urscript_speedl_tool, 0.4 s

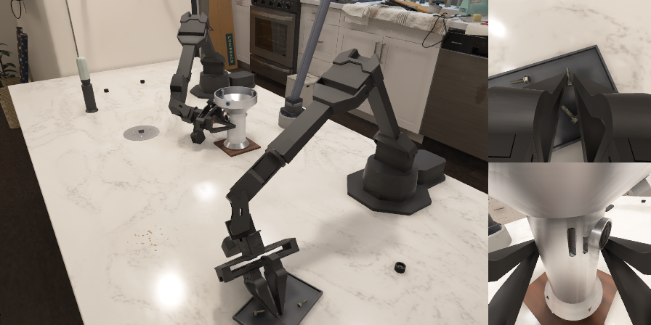R -28 481 1098, 95 13 -30, -30 1 -95, 60. L 55 546 446, 33 76 -56, -87 1 -49, 8. Camera 565, 0 49 87, 100 0 0

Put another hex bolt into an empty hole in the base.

speedl(in_tool([0.000, 0.000, 0.000, 0.00, 0.00, 0.00]), a=5) # right
rq_move(38) # right
speedl(in_tool([0.036, -0.018, -0.104, -0.11, -0.05, -0.09]), a=5) # left
rq_move(240) # left
